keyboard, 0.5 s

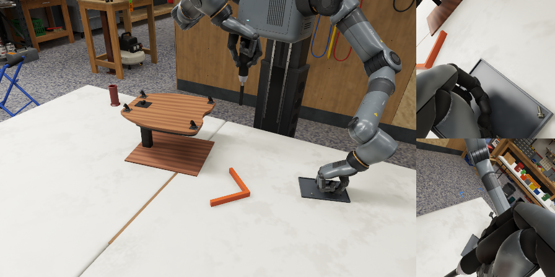R 114 271 854, 9 100 -1, 99 -9 -8, 17, tips 10 30 122, 25 66 124, 6 61 124, -14 43 57. L 404 642 698, 7 99 -12, 92 -11 -37, 0, tips 17 -39 108, 24 -53 109, 6 -44 71, -13 -40 63. Base. Camera 1406, 1 54 84, 100 -2 0

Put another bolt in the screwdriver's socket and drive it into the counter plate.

R> x15 thumb -1 0 0 L> r9 w1 thumb 0 -1 -1 index 0 2 -1 middle 0 0 -4 ring 0 0 -4
